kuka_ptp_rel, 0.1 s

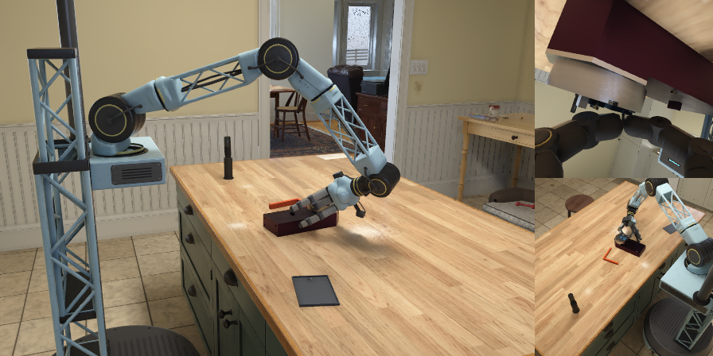R joints 21 66 -4 78 39 95 95, 669 -85 850, -39 81 -43, -81 -53 -25, 0, tips 0 -13 158, 30 113 166, 0 10 160, -30 114 166. Torso joints 506. Camera -14 -1526 1362, 32 91 -26, 94 -33 0

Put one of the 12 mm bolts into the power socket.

PTP_REL {A1 0.00, A2 0.06, A3 0.00, A4 -0.06, A5 0.00, A6 0.00, A7 0.00}
